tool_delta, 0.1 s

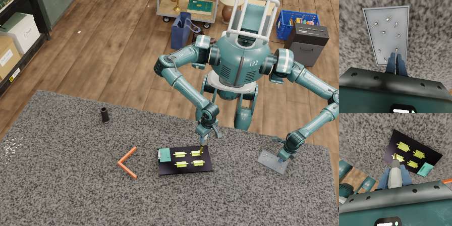R 211 1167 767, 0 100 0, -73 0 -68, 27. L 643 1327 737, 0 100 1, 75 0 66, 5. Base. Camera 1359, 3 79 62, 100 -3 0

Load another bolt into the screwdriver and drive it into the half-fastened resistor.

R500500499500500500473 L501500501500500501502
